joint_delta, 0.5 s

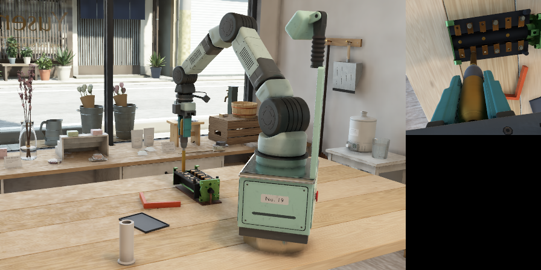R joints 47 41 10 89 -9 52 -77, 411 -380 234, -1 0 -100, -70 72 1, 30. Camera -153 1513 623, 25 -95 -20, -97 -26 3

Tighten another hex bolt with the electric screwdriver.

R506495504504505497494490
